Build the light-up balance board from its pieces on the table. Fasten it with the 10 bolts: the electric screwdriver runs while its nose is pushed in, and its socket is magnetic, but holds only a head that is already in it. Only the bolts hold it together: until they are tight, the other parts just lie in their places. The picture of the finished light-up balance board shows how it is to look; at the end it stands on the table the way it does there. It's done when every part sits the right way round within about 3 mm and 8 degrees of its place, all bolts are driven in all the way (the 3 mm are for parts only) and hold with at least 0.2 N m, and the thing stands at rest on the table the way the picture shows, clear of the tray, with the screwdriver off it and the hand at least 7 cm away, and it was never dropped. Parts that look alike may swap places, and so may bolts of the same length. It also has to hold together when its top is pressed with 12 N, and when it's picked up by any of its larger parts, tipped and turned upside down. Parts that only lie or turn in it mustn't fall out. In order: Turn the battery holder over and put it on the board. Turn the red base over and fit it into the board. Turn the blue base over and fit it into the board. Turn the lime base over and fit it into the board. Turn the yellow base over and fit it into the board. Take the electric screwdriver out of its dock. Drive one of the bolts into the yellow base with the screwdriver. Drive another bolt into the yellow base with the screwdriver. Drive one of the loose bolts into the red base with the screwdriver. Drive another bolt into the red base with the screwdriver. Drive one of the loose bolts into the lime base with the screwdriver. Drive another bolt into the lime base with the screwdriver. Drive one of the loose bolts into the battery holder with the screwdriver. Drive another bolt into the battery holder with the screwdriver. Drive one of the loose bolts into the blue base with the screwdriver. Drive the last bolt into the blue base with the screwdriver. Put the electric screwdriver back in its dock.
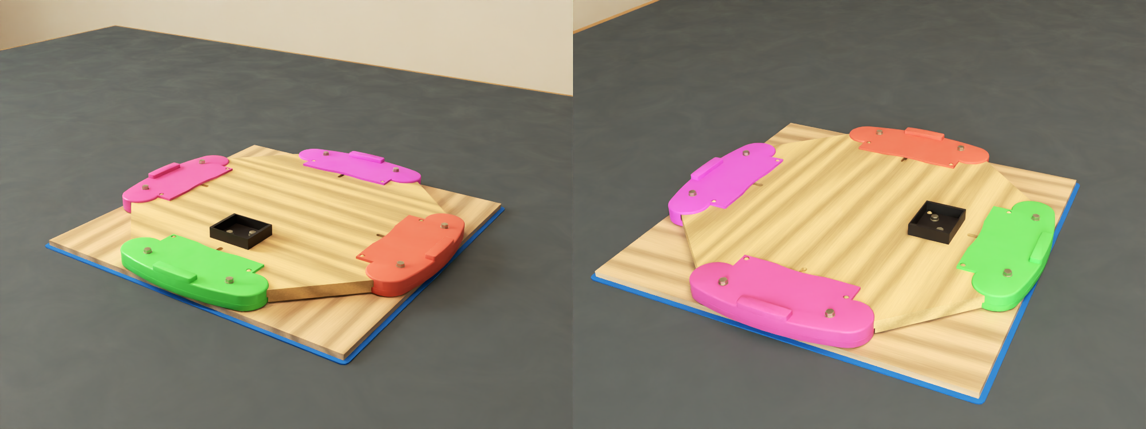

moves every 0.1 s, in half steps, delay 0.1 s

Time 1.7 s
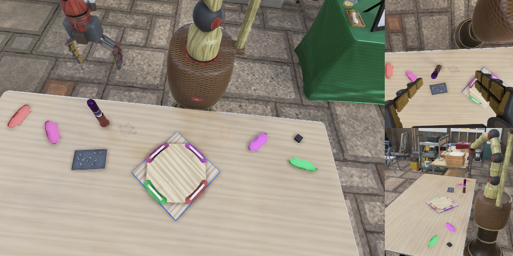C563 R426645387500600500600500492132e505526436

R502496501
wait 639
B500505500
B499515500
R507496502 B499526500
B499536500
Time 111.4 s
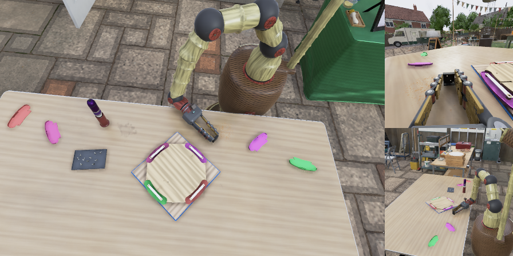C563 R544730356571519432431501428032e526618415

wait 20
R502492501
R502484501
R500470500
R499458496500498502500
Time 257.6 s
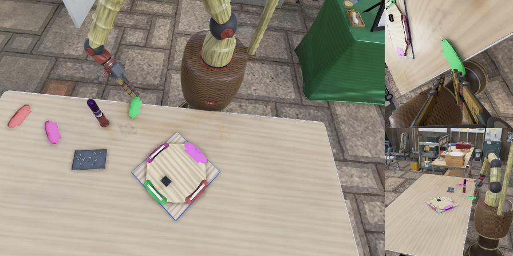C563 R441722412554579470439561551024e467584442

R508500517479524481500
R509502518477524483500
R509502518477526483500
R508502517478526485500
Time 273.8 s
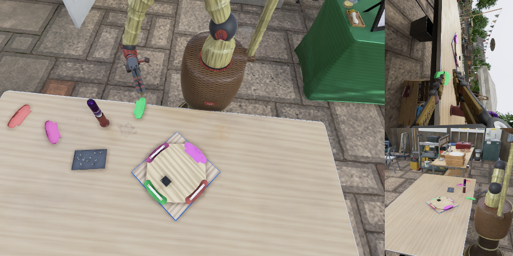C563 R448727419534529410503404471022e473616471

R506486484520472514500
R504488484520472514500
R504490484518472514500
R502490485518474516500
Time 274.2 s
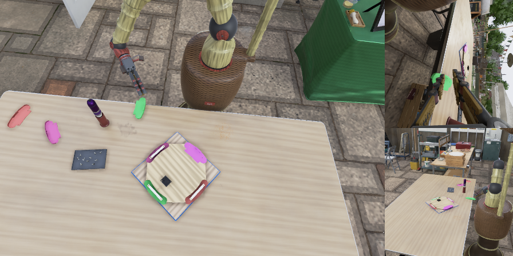C563 R449725416547545424520411459022e474608463

R502490485519474518500
R505490486517474518500
R505492486517474518500
R505492486515474519500
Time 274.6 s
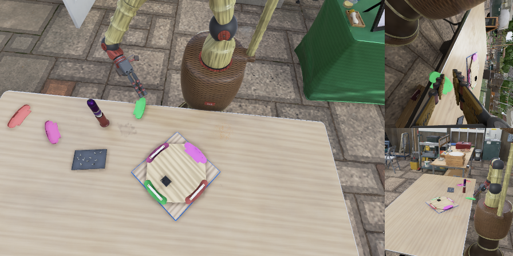C563 R449724413554560441539420454022e477601454

R504492484516474521500e526478465
R502492485516474521500
R503494487514476523500
R503494487512476524500
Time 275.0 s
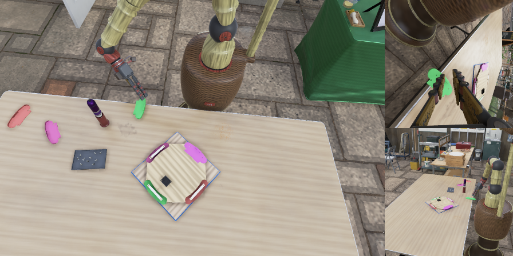C563 R450723409552576461561435455022e484594445

R505496486512476524500
R503494487512476524500
R503496487510476524500
R502498485510476524500
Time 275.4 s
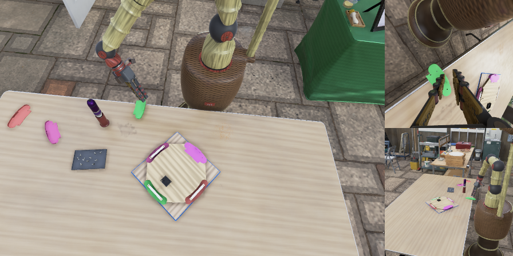C563 R450723406545586475577449461022e490589440

R504498484508476525500
R502498485506476525500
R502498485507476527500
R501500485507476527500
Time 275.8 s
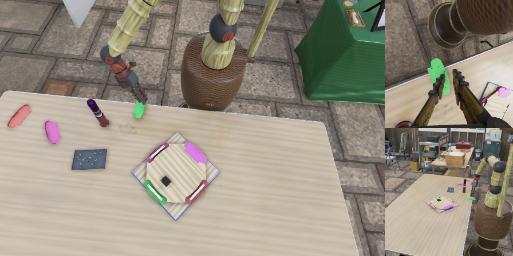C563 R450723403532594487590466474022e498585436

R503504487504478526500
R503508489503480522500
R504512491502484516500
R504516493501488512500
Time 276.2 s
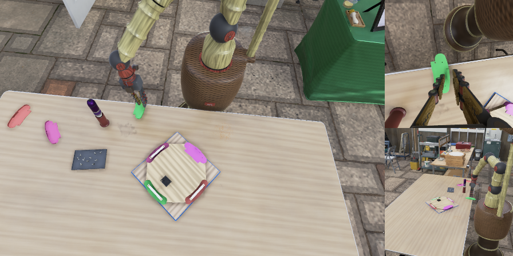C563 R450725400516599495598483488022e505582434

R503516497
R504512499
R502506501500500502500
hold
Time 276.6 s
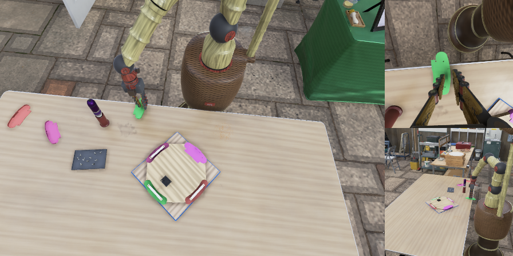C563 R451729399512599496599487491022e506583433

hold
hold
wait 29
R502500501
R504506501
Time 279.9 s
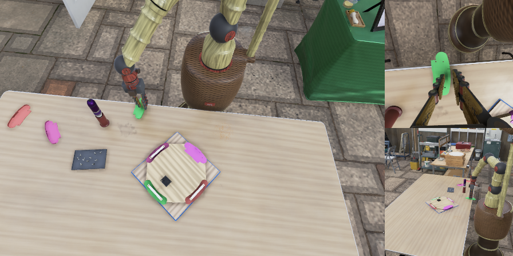C563 R451729399512599496599488491022e506583433

R504510501
R502512501
R502508501499500502500
R502504501
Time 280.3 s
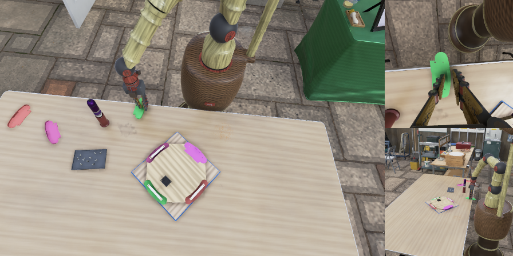C563 R451732399512599496599488491022e505585432

R502502501
hold
hold
R504500501500500498485
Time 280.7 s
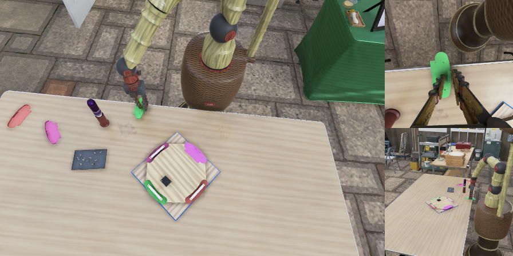C563 R451732399511599495599489491022e505585432

hold
hold
R502502501500500500500
hold
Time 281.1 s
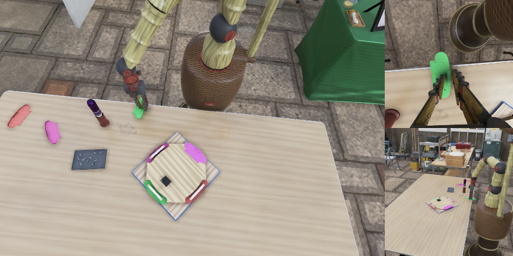C563 R451732399511599495599488491021e505585432

hold
hold
hold
hold
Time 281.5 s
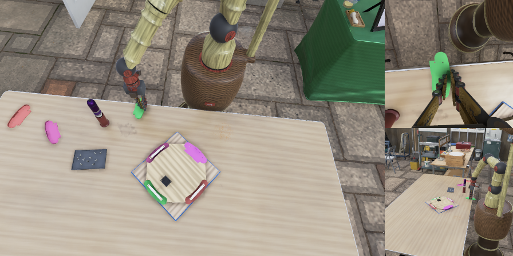C563 R451732398511599495599488491009e505585432

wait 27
R502494501
R503486503
R502472501
R503458497500502500500
